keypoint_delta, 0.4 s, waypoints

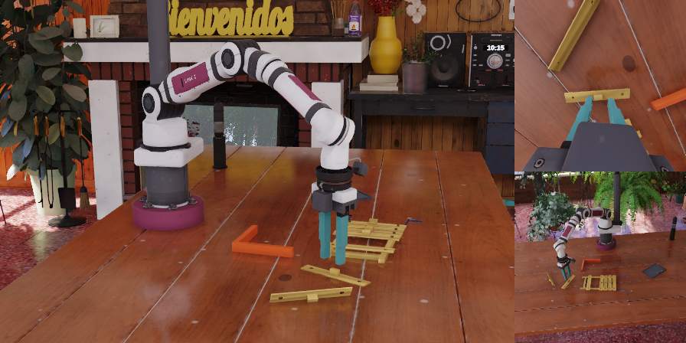R 137 471 1310, 0 100 8, -65 -6 76, 28. Camera 514, 0 23 97, 100 1 0

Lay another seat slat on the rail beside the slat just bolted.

R505508509504498486495503478
